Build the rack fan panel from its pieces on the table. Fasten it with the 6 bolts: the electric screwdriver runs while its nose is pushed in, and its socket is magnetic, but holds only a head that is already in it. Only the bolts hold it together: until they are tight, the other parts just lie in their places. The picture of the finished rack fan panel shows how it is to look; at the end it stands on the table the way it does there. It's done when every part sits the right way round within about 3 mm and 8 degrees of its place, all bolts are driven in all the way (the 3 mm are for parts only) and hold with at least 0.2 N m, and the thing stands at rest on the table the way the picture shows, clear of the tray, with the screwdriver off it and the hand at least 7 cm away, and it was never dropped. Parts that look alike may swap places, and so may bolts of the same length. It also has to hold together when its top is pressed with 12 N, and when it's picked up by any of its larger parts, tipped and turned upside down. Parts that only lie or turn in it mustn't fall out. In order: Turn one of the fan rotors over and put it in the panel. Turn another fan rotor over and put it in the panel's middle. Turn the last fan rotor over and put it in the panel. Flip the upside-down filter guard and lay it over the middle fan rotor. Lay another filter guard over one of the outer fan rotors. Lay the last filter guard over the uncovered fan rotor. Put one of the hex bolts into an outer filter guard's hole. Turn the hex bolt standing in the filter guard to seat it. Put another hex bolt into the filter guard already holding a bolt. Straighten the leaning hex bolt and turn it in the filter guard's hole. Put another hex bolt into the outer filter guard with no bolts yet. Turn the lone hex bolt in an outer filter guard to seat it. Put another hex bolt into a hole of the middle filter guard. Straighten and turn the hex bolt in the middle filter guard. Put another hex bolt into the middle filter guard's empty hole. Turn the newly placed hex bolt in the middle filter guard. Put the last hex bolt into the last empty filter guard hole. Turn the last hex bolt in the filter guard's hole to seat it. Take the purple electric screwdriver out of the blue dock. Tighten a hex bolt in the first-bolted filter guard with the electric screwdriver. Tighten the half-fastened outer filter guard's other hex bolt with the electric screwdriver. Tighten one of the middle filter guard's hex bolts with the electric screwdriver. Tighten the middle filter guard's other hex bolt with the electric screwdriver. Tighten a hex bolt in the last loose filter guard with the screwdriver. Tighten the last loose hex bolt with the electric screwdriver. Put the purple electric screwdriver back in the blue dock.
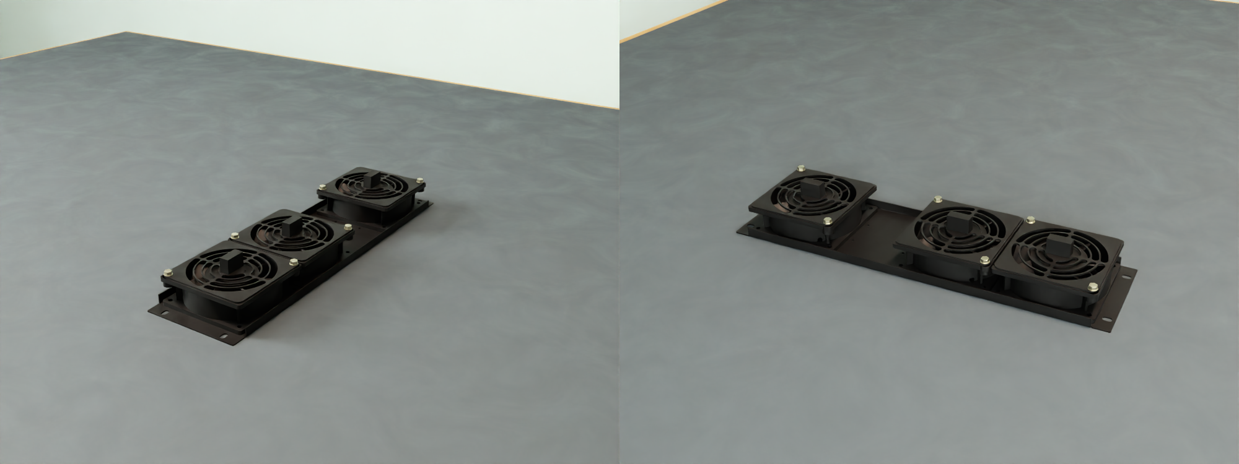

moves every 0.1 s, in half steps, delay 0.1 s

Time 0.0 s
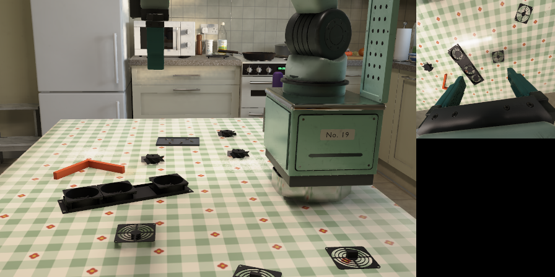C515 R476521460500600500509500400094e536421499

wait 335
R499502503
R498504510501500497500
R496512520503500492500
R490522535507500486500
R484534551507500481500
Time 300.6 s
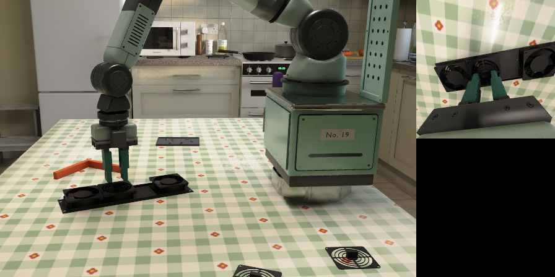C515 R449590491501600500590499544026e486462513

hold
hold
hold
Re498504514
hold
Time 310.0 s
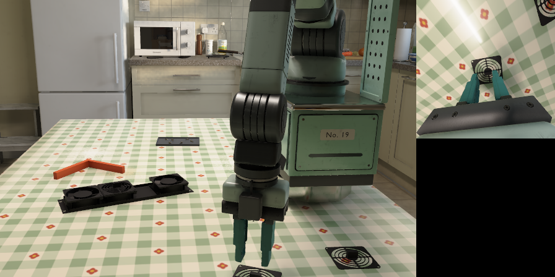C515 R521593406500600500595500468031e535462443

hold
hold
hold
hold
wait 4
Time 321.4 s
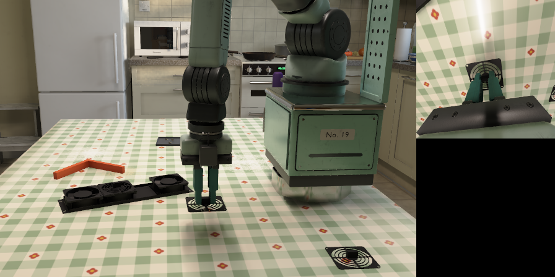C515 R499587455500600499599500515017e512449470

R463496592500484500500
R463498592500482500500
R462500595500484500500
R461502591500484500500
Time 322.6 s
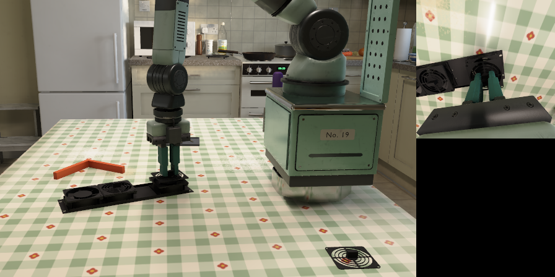C515 R478591505501600500590499544017e492452513

R499504503
R500502500
hold
hold
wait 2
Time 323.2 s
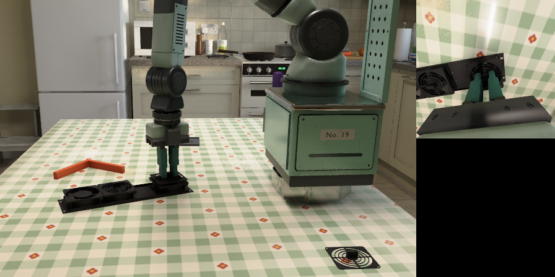C515 R477592505501600500590499544017e491453514

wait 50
R499502498
R501504497
R501504497
R502504499
R500506500
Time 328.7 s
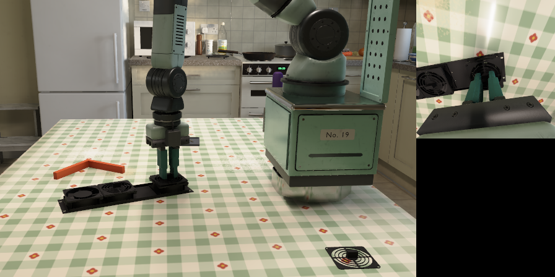C515 R478593505501600500590499544017e491454513

hold
R499502498
R499502498
hold
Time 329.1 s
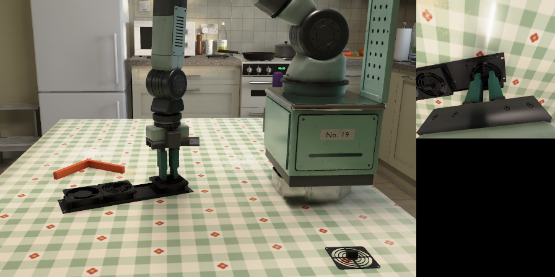C515 R477594505501600500590499544017e490455512

hold
hold
hold
hold
hold
R500502500500500500500
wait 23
R501500502
hold
hold
hold
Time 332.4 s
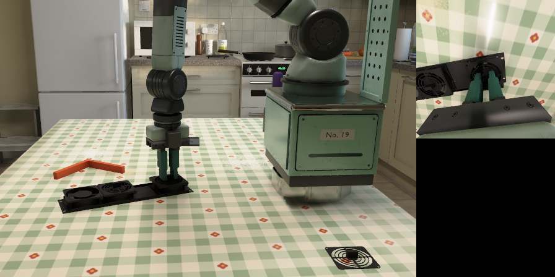C515 R478594505501600500590500544017e490455512

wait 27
R500500500500500500514
R500500500500500500509
hold
hold
hold
R500494500
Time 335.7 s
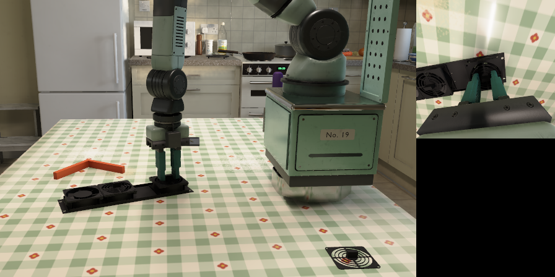C515 R478594505501600500590500544026e490455512

R500488500
R500482500
R500480500
R500480500
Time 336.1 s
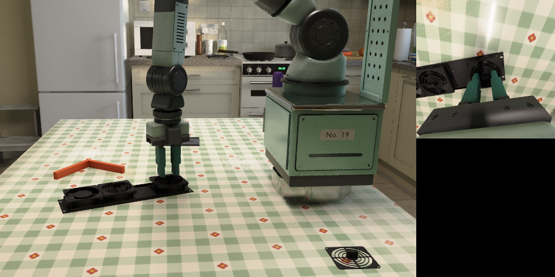C515 R478590505500600500590500544026e492452514

R500484500
hold
hold
R500500500
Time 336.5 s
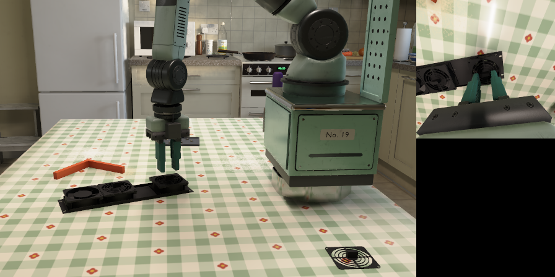C515 R478588505501600500590500544026e493450516

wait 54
R503500492
R509500482500502500505
R520502467500504500500
R529502449500506500500
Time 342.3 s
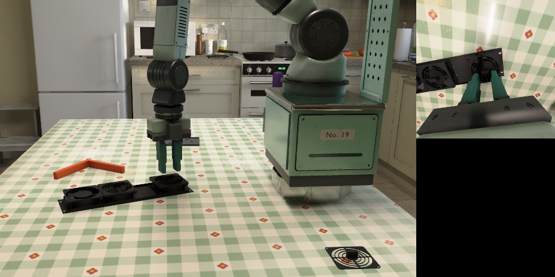C515 R480588502501600500590499543031e494450511

R543504427500508500500
R554504416500510500500
R560504411500510500500
R560504415500508500500
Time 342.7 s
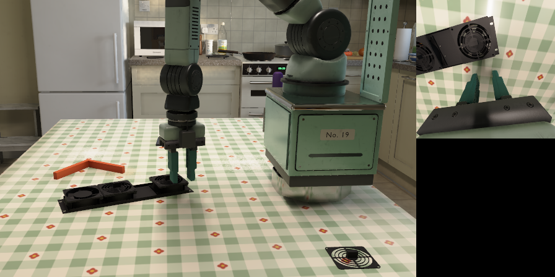C515 R490589485500600500593500537031e499450491

R562504414500508500500
R566504419500510500500
R569504420500510500500
R569504422500510500500
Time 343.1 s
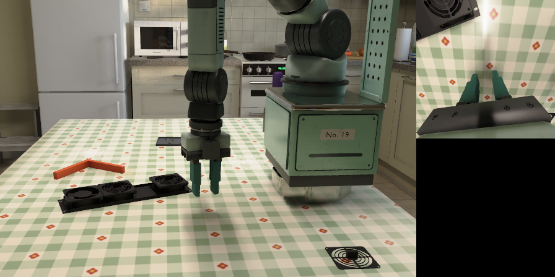C515 R504590467500600500595500530031e510450471

R572504423500510500500
R578504422500508500500
R583504426500508500500
R584504430497510499500
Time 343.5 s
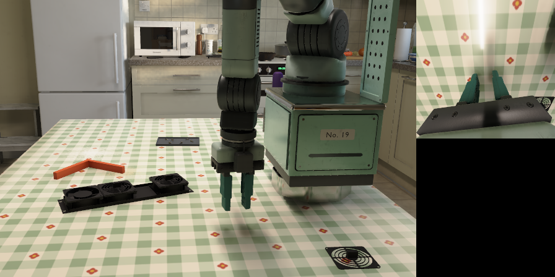C515 R518591453500600500597500525031e521451460

R588504433497510499500
R588504437500510500500
R589504441500510500500
R591502445500510500500
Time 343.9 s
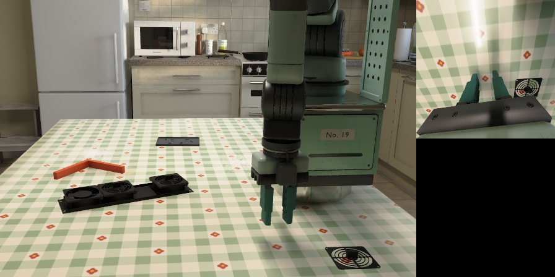C515 R537592439500600500599500517031e538452449

R591502449500508500500
R594504450500508500500
R584504459500508500500
R573502468499508498500
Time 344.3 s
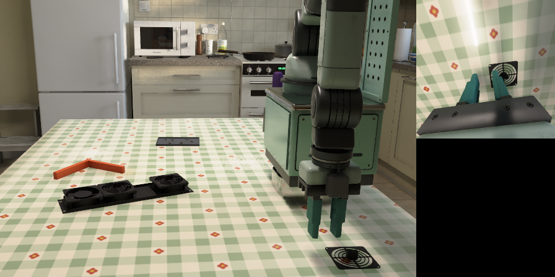C515 R558592427500600500600500510031e560453442

R553502477
R532502488500502500500
R517500494500502500500
hold
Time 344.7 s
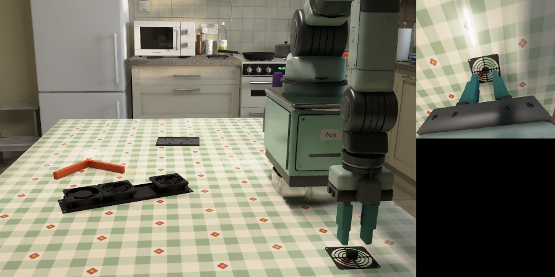C515 R566593424500600500600500507031e566454442

hold
hold
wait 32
R500502500
R498506501
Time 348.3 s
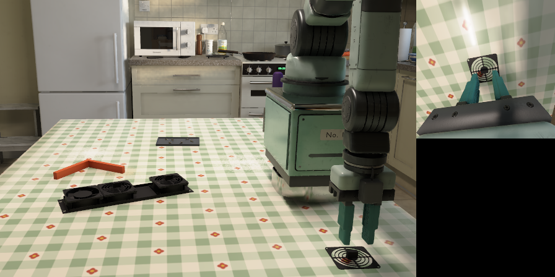C515 R567593424500600500600500507031e567454442

R498514501
R497522503
R497526503
R497526503
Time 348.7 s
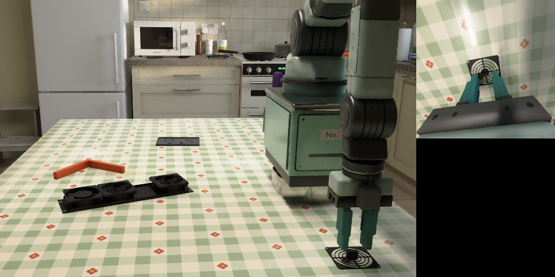C515 R566597424500600500600500507031e566458439

R498520501
R498512501
R500506500500498500483
hold
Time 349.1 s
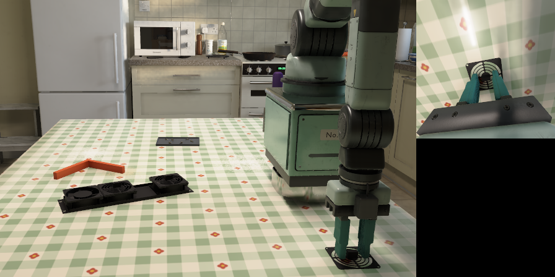C515 R566600425500600500600500507031e566461438

R500500500500500500500
R500500500
hold
hold
R500500500500500500496
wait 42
R500496500
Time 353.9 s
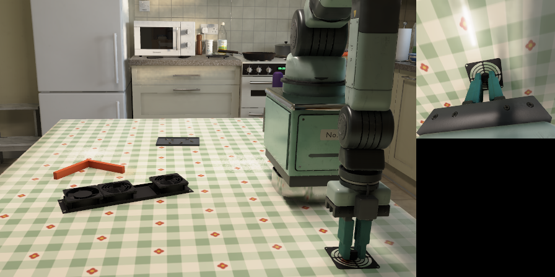C515 R566600425500600500600500507017e566461438

R498492501
R486486502
R470478503
R448470506
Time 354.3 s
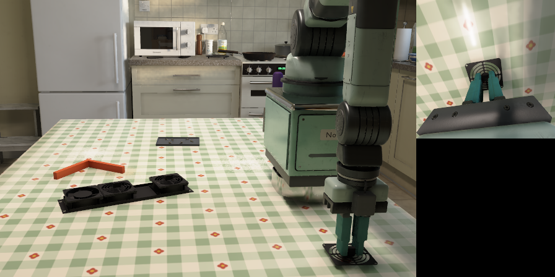C515 R564598425500600500600500507017e565459438

R428466511
R410464515
R402466517
R401470519
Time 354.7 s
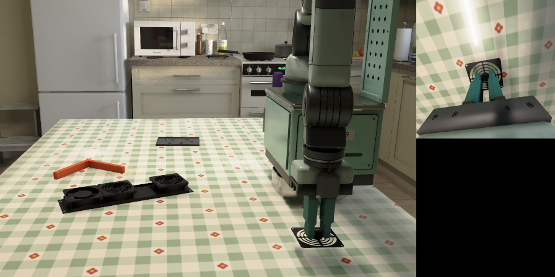C515 R545590428500600499600500507017e548451446

R399472520
R398474523
R398478523
R396480524500498500500
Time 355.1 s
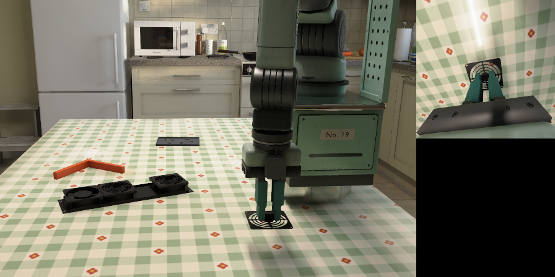C515 R526585432500600500600500507017e536448453

R397482526
R396484528500498500500
R395488531500498500500
R394492534500496500500
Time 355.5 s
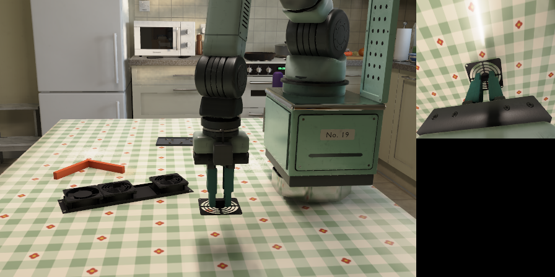C515 R501581438501600500600499509017e517447467

R394494534500496500500
R397498535501496502500
R397500539501494502500
R402504541500494500500
